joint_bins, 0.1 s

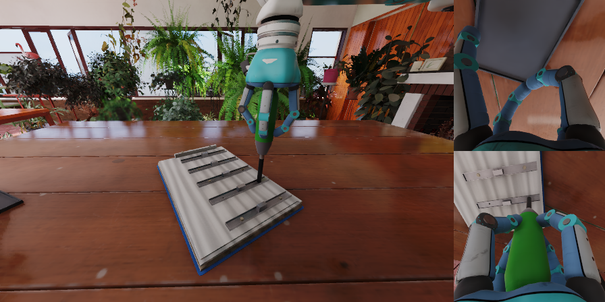R joints 84 66 -72 124 -85 85 31, 386 -217 140, 1 0 -100, -71 -71 -1, 26, tips 0 -20 122, 20 0 122, 0 19 122, -20 0 122. L joints 72 58 -73 67 -90 79 -132, 568 387 31, 0 0 -100, -91 -41 0, 0, tips 0 5 111, 75 0 122, 0 -6 111, -85 0 118. Torso joints 361. Base. Head -24 25. Camera 162 -37 225, 83 -37 -42, -40 -92 0

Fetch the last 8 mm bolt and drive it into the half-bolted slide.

128 128 128 128 128 128 128 22 128 128 128 128 128 128 128 128 128 128 128 128 128 128 128 128 128 128 128 0 128 128 128 128 128 128 128 128 128 128 128 128 128 128 128 128 128 128
